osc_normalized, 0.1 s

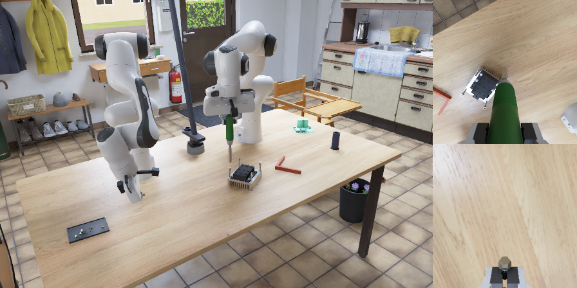R 460 -516 144, 5 29 -96, 94 -33 -4, 4. L 517 -130 368, 2 -1 -100, -42 -91 0, 30. Camera 1548 -871 845, -76 50 -41, 56 83 -3

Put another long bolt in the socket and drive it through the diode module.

[0.026, 0.135, 0.002, 0.040, -0.022, 0.023, 0.89, 0.000, 0.000, -0.034, 0.000, 0.000, 0.000, 1.00]
